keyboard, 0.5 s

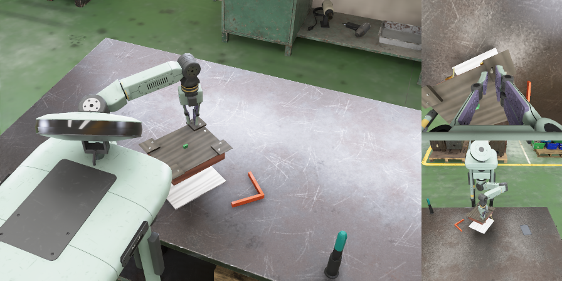R -89 1221 1408, 1 100 0, 98 0 20, 14. Base. Camera 1448, -1 69 73, 100 1 0

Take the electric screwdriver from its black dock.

> r12 s1
